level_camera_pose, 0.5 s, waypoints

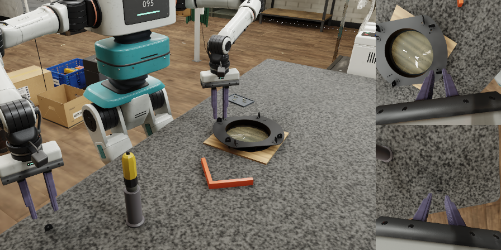R -353 578 607, 0 100 1, -83 0 -56, 38. L 117 569 1082, 5 100 -1, -99 5 -13, 24. Base. Camera 1400, 0 49 87, 100 0 0
R412645402500600501417500444038 L529642520505600499401505487024 B500500500

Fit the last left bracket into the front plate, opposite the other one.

L529635521505600499401505487024
